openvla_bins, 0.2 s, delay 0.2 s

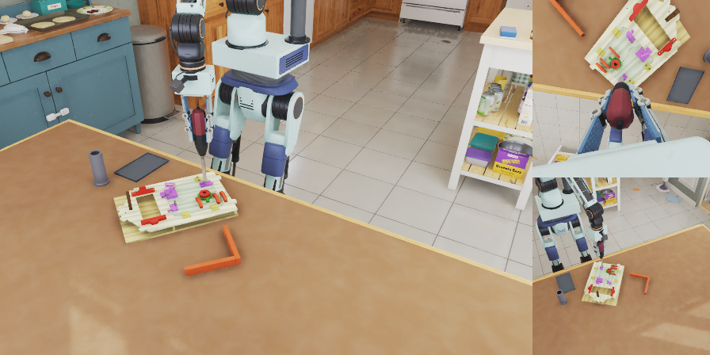R -178 -119 1249, 2 84 55, -99 -5 11, 34. Base. Camera 773, 0 -84 -54

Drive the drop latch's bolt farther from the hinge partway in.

129 129 130 128 128 128 0 128 128 128
